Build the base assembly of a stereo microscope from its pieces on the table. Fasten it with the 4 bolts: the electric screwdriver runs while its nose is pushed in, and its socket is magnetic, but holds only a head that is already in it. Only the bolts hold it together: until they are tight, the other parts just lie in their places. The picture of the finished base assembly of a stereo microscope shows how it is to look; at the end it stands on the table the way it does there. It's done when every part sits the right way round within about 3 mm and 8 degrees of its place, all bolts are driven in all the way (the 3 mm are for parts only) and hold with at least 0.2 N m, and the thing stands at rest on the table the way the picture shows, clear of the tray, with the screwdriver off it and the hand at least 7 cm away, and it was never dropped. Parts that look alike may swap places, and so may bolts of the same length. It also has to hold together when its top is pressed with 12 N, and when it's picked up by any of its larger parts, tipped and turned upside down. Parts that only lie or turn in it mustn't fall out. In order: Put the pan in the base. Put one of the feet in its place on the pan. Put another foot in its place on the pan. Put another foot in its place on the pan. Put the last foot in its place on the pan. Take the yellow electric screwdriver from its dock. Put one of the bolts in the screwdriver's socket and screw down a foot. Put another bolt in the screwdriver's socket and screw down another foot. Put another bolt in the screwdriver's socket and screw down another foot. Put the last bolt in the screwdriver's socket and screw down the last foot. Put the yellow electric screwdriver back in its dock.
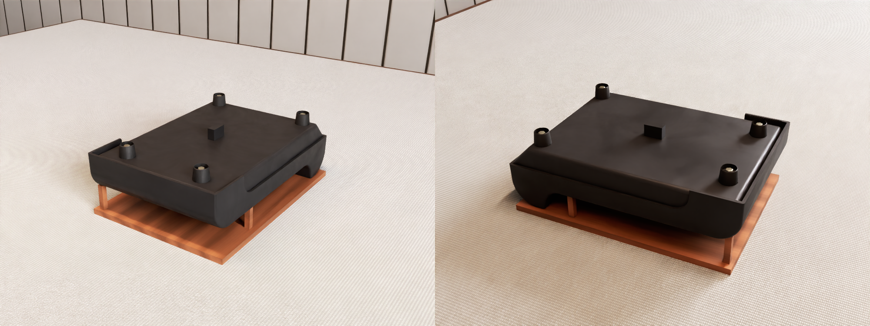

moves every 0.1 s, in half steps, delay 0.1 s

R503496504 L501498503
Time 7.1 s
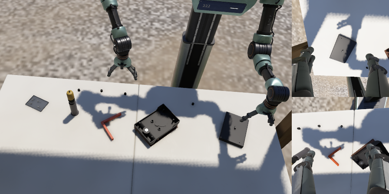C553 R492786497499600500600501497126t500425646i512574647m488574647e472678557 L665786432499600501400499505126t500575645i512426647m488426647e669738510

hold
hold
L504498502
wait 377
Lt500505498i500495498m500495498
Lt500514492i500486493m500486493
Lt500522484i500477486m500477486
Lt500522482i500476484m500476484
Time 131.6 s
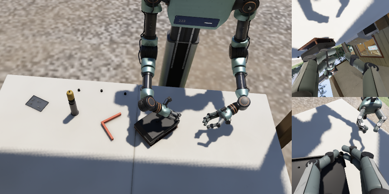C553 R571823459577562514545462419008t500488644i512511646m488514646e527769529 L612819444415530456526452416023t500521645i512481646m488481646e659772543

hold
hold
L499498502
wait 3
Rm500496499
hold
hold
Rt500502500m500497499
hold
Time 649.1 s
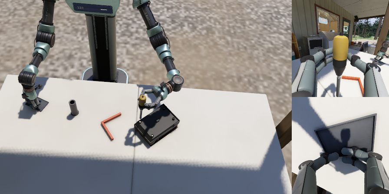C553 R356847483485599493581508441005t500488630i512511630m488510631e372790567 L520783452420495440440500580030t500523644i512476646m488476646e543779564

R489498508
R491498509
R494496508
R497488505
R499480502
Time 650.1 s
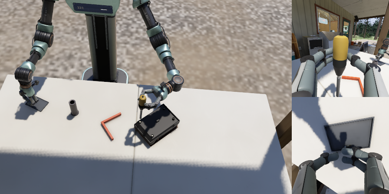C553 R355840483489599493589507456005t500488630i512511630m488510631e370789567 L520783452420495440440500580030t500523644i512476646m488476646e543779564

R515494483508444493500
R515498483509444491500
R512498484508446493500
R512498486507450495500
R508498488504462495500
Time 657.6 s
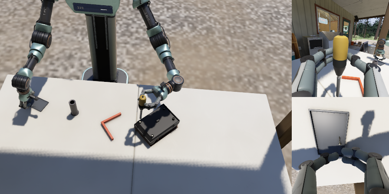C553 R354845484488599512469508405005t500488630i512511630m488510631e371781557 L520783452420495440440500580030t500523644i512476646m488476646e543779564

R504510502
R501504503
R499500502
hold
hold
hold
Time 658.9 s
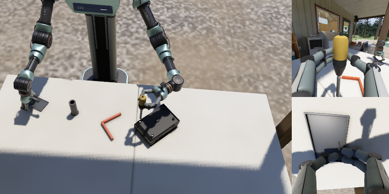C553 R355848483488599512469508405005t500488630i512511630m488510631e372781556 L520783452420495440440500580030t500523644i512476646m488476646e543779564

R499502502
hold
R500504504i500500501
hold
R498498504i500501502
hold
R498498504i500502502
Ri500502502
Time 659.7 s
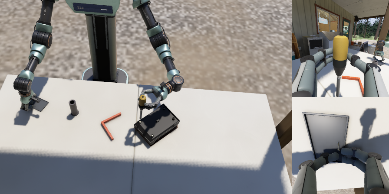C553 R355848483488599511469507405005t500488630i512510630m488510631e372780556 L520783452420495440440500580030t500523644i512476646m488476646e543779564

Ri500502502
hold
Ri500502502
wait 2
R498498504501502498500
R500498504
R500500509i500502502
R503500513
R502500514
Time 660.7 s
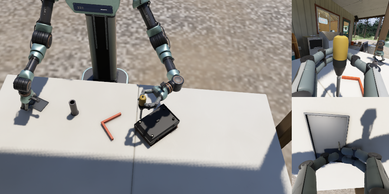C553 R355848484489599512468508405006t500488630i512511631m488510631e372781557 L520783452420495440440500580030t500523644i512476646m488476646e543779564

R502500514
R503500513i500501501
R503500513
R503498513i500500499
R502494510
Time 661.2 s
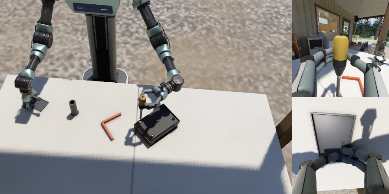C553 R356848486489599512468508406006t500488630i512512632m488510631e372784559 L520783452420495440440500580030t500523644i512476646m488476646e543779564

R500488504498500499500i500499499
R500482500i500499499
R498476499
R500474500500494500500
R501472498501478498500
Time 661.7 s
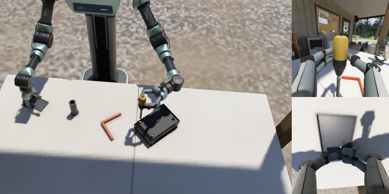C553 R356845487490599511468508405006t500488629i512511631m488510631e372784560 L520783452420495440440500580030t500523644i512476646m488476646e543779564

R504476495502462496500
R506484492500450496500
R506492492501444494500
R506494492501442494500
R504496491501442494500
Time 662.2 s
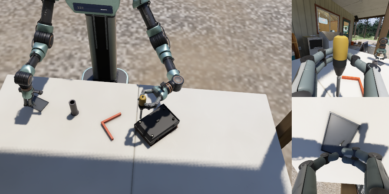C553 R358840485489599508505509401005t500488629i512511631m488510631e372784560 L520783452420495440440500580030t500523644i512476646m488476646e543779564

R506498492501440494500
R506496492500442496500
R504496491500442496500
R504498491501442494500
R503500490501442494500
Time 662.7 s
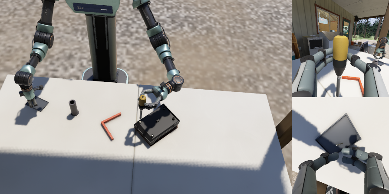C553 R359839482491600504557508418005t500488629i512511631m488510631e373784560 L520783452420495440440500580030t500523644i512476646m488476646e543779564

R502500492501442494500
R504498493500442496500
R504498491500442496500
R506500492501442494500
R506500492501444494500
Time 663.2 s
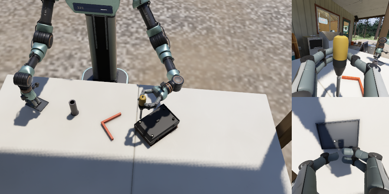C553 R361840478495600501594505466005t500488629i512511631m488510631e372782557 L520783452420495440440500580030t500523644i512476646m488476646e543779564

R504498491500448496500
R504498493500460496500
R502498496501472498500
R500498500500484500500
R500498500 Lt500477490
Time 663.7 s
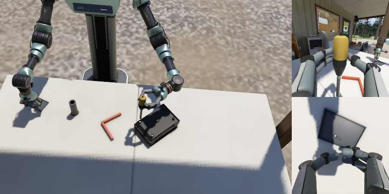C553 R362840476498600500600502502005t500488629i512511631m488510631e372780555 L520783452420495440440500580030t500523644i512476646m488476646e543779564

R499498502499498497500
hold
R498498504500500500500
hold
hold
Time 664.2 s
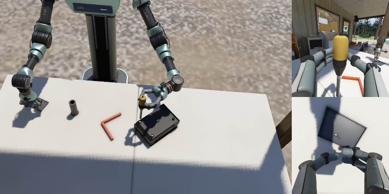C553 R362840475499600500600501505005t500488629i512511631m488510631e372780555 L520783452420495440440500580030t500523644i512476646m488476646e543779564

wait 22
R500498504
R499502511499496502500
R499506520499492502500
R499512524499486502500
R498518526498484504500
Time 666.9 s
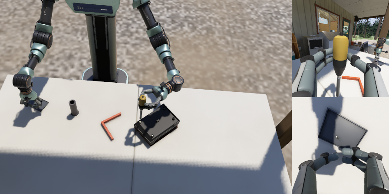C553 R363841478498600500600502509005t500488629i512511631m488510631e372783558 L520783452420495440440500580030t500523644i512476646m488476646e543779564

R497522525498486504500
R497522521499488502500
R497516512
R498512508500496500500
R500508504
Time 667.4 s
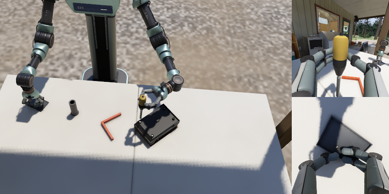C553 R362847482496600499598504520005t500488629i512511631m488510631e372786563 L520783452420495440440500580030t500523644i512476646m488476646e543779564

R499506502
hold
hold
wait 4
R499500502
R499502502
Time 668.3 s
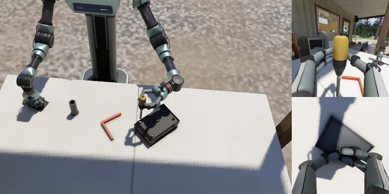C553 R362848482496600499598504520005t500488629i512511631m488510631e373786562 L520783452420495440440500580030t500523644i512476646m488476646e543779564

R501502503
R501502503499500502500
R499502502
hold
R499500502
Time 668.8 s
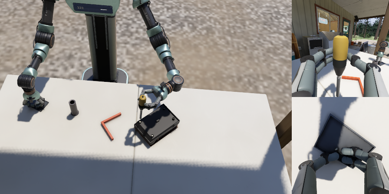C553 R362849482495600499598505520005t500488629i512511630m488510631e373786562 L520783452420495440440500580030t500523644i512476646m488476646e543779564

R499502502
R499504502
R499498502
hold
hold
hold
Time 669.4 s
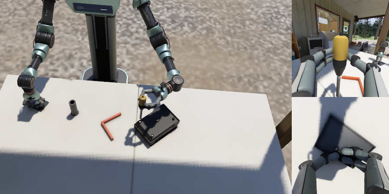C553 R362849482495600499598505520005t500488629i512511630m488510630e373786562 L520783452420495440440500580030t500523644i512476646m488476646e543779564

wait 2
Rt500505500i500495500m500495500
hold
R497500501m500495500
Rt500499500i500499500m500499500
Rt500505497i500496498m500496498
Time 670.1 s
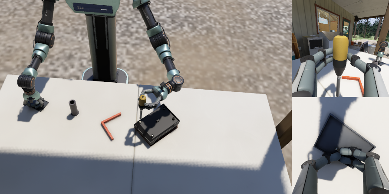C553 R362849482495600499598505520000t500493629i512506630m488506630e373786562 L520783452420495440440500580030t500523644i512476646m488476646e543779564

Rt500511493i500491495m500491495
Rt500514490i500488493m500488493
R498498504t500511492i500491494m500490493
Rt500512491i500489493m500489493
Ri500489494m500490494
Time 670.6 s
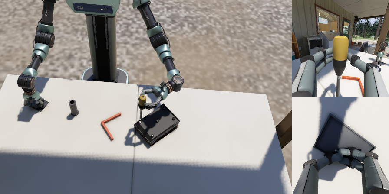C553 R362850482495600499598505521000t500496628i512504629m488502629e373786562 L520783452420495440440500580030t500523644i512476646m488476646e543779564

hold
hold
R498496499t500511492
R498494499i500489495m500492495
R498490499t500510493i500490495
R498486499m500492495
